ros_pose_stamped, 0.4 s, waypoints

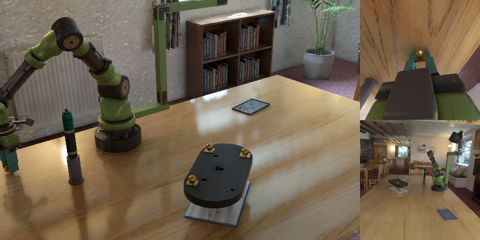R -21 -380 23, -1 1 -100, -96 -30 1, 27. Camera 1268 -612 718, -74 52 -42, 58 81 -2
pose: {position: {x: -0.0209, y: -0.3796, z: 0.0228}, orientation: {x: 0.805, y: -0.593, z: -0.004, w: 0.000}}
gripper: {position: 0.0271}

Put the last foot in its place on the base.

pose: {position: {x: 0.1049, y: -0.3758, z: 0.1202}, orientation: {x: 0.821, y: -0.571, z: -0.002, w: 0.000}}
gripper: {position: 0.0000}
